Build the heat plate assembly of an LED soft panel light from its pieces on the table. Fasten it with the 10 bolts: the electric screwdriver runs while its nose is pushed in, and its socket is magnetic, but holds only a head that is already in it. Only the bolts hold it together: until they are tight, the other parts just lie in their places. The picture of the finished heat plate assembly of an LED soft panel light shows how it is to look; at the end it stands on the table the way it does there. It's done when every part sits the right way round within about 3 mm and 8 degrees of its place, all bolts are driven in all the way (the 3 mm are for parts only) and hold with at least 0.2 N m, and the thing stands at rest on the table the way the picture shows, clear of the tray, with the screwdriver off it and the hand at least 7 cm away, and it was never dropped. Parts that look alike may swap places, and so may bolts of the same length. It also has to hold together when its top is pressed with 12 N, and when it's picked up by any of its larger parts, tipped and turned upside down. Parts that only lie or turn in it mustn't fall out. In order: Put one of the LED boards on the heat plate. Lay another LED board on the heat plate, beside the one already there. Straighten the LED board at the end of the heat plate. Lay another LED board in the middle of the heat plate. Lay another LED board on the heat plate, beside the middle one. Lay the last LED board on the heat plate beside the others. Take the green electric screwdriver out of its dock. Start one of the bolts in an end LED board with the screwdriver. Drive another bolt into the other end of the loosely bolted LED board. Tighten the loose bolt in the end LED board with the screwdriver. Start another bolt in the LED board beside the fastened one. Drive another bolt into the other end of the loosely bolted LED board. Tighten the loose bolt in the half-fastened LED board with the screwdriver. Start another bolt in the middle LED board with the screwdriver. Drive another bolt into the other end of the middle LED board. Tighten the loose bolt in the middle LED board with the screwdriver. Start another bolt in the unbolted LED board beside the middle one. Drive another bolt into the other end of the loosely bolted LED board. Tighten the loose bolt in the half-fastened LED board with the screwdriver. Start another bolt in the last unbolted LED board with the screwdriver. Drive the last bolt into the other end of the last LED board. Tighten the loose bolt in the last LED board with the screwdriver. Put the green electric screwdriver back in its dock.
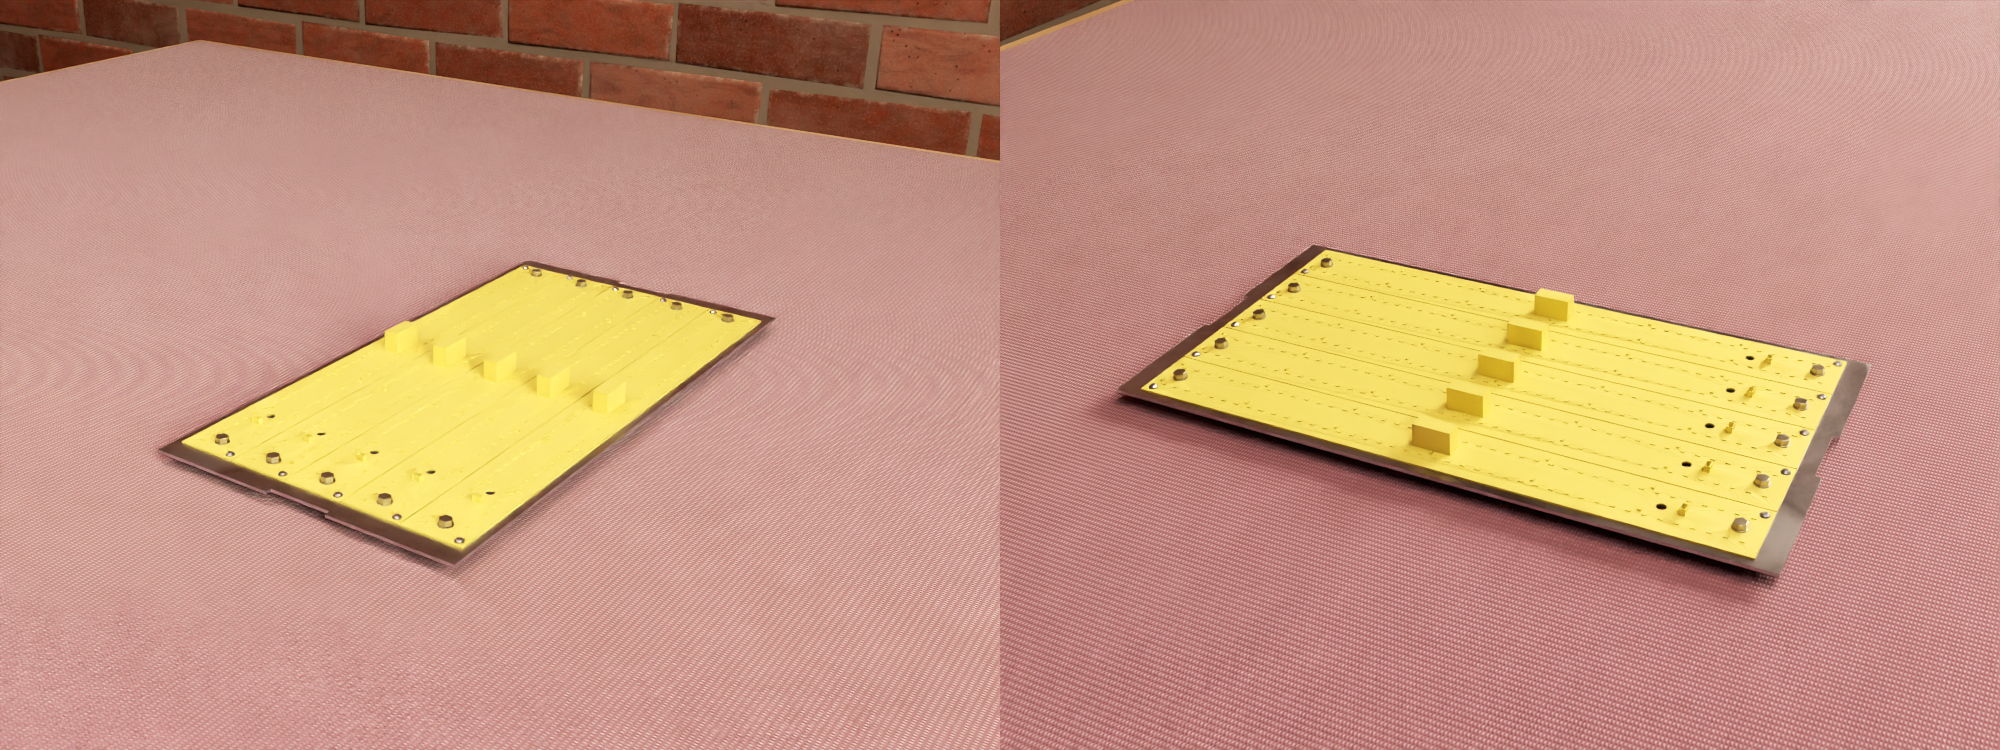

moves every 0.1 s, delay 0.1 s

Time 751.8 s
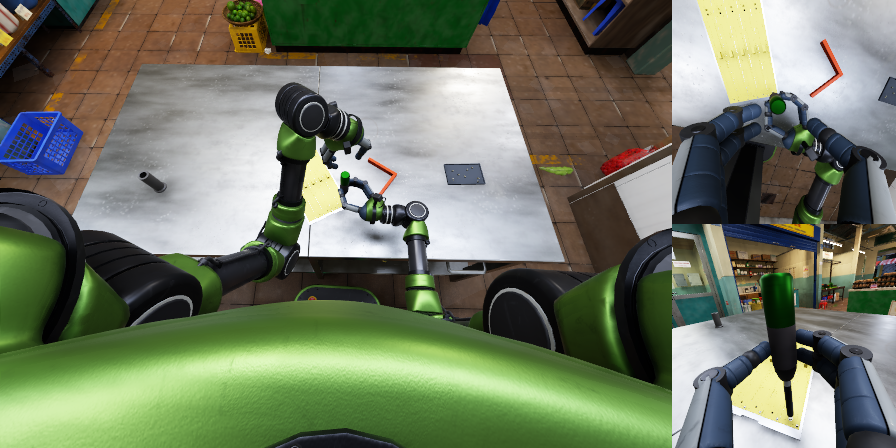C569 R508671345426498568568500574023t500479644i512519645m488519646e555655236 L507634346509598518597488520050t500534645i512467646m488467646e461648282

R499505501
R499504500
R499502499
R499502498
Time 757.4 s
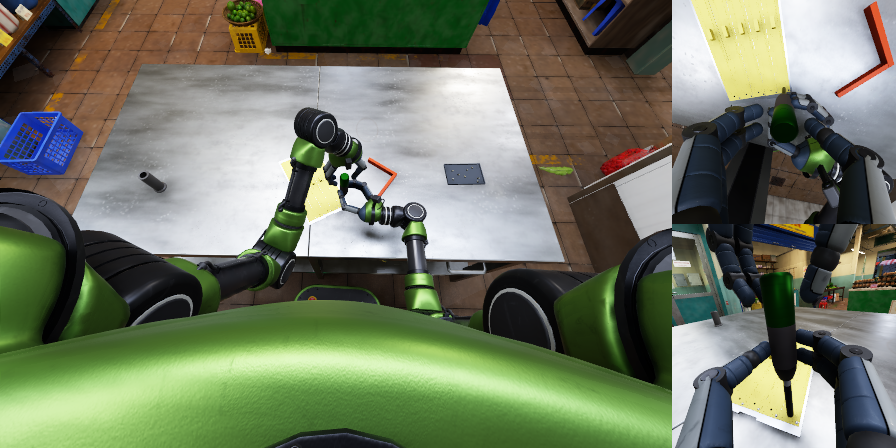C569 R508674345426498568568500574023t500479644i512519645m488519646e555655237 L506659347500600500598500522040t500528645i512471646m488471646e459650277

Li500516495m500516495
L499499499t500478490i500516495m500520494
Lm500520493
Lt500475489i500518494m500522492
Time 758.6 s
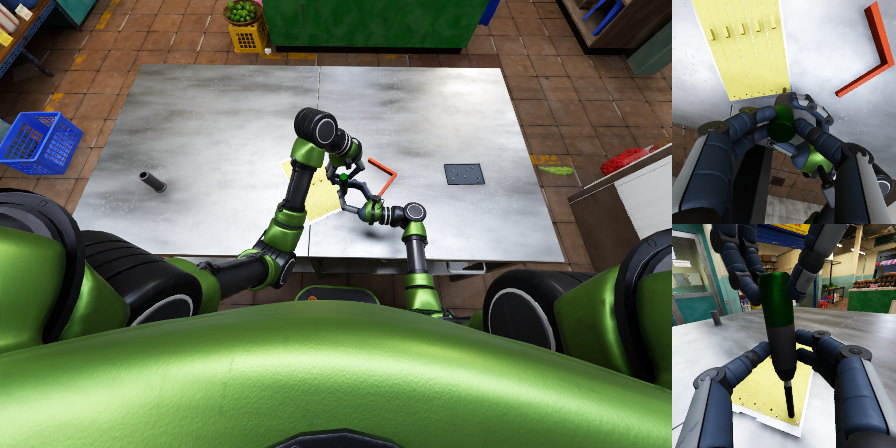C569 R507674345426498568568500574023t500478644i512519645m488519645e556655237 L506659347500600500598500522019t500518642i512483644m488481645e459650277

R501505499 L500503499
R501506499 L500504499
R500506499 L500504499
L500504499
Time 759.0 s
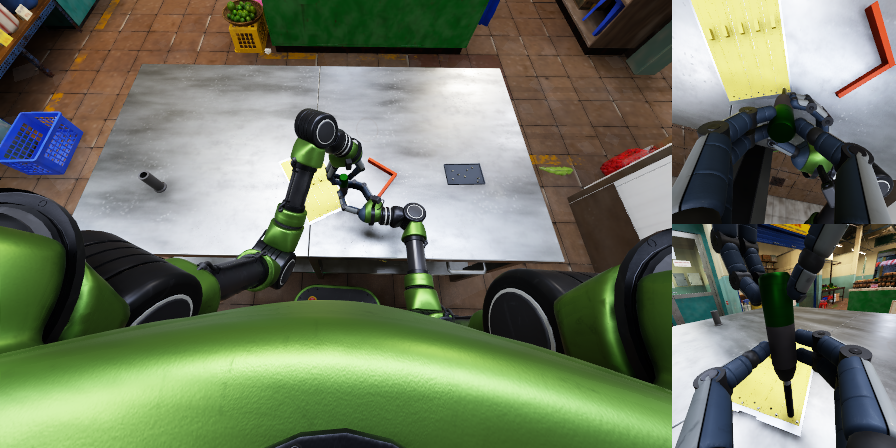C569 R508675345426498568568500574023t500478644i512519645m488519645e556655237 L506660347500600500598500522019t500518642i512483644m488481645e459650277

R500505500t500519493m500486495
L500503499
R500505498 L500504499500500500500
hold
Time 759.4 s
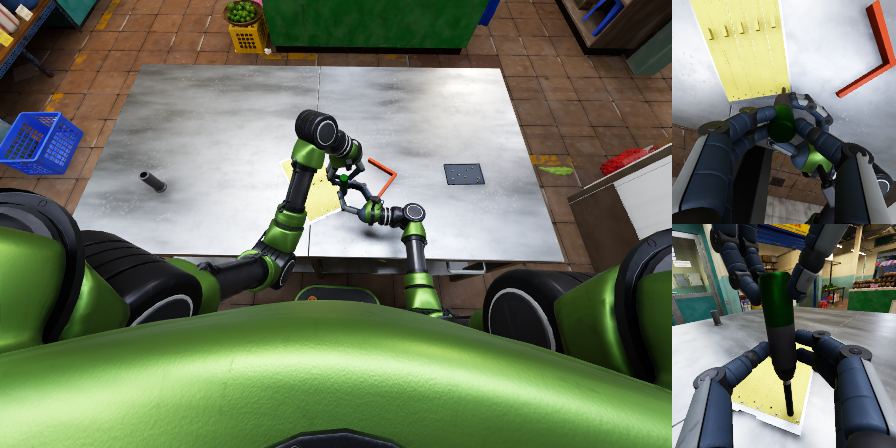C569 R508676346426498568568500574023t500478644i512519645m488519645e556655238 L506661347500600500598500522019t500518643i512484644m488481645e459650277

L500501498
hold
hold
L501502500
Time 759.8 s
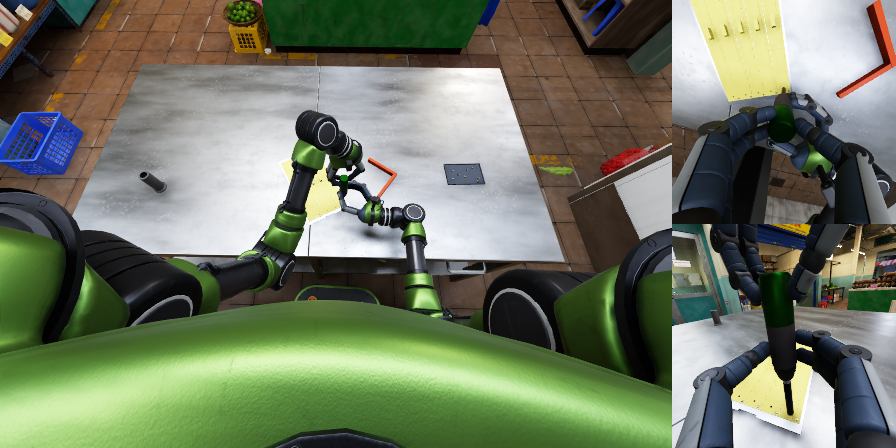C569 R507676345426498568568500574023t500478644i512519645m488519645e556655237 L506661347500600500598500522019t500518642i512484644m488481645e459650276

R500503499
L500502499
hold
Rt500517494m500485494
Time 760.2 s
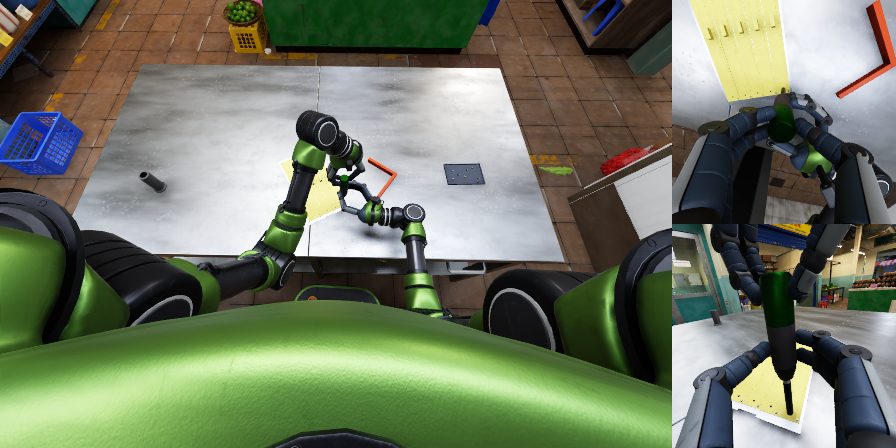C569 R507676345426498568568500574023t500479644i512519646m488519646e556655237 L507661347500600500598500522019t500518642i512483644m488481645e459650276

R501503500i500485494m500484493
Rm500485494
Li500517493
Rt500518493
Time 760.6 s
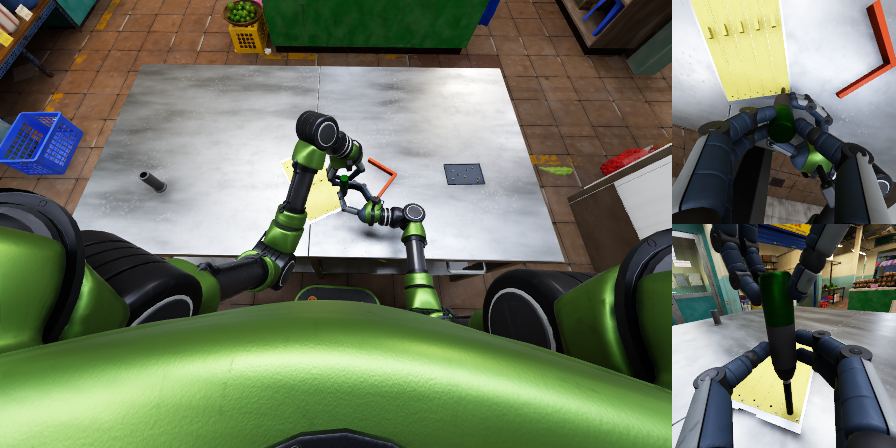C569 R508676345426497568568500574023t500478644i512519645m488519645e556655238 L507661347500600500598500522019t500518642i512484644m488481645e459650277

L499502499
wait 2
R500503499i500487495
R500502499
R500500499 L499500499
R500499499 L499499499m500523490
R500498499 L500498498t500476489i500516494m500522491
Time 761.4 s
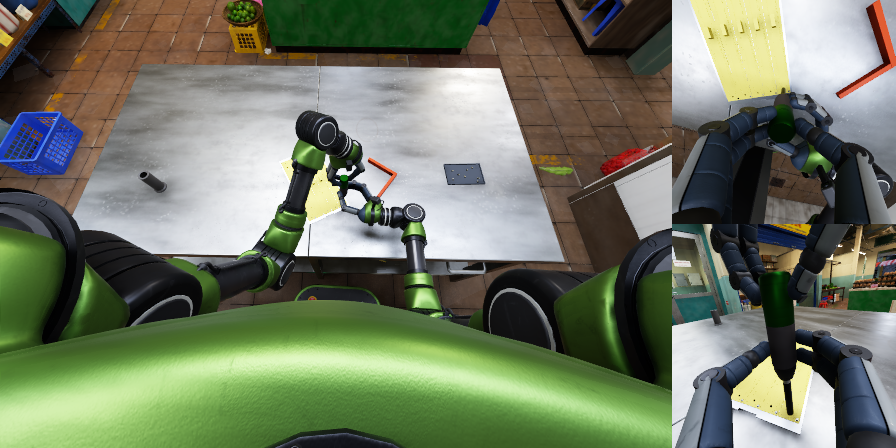C569 R508676345426498568568500574023t500478644i512519645m488519645e556655238 L506661347500600500598500522019t500518642i512484644m488481645e459650277

L500498498t500488496i500508498m500511497
Lt500501500i500500501m500500501
R500500500 Lt500501500i500499500m500499500
Lt500502500i500498500m500498500
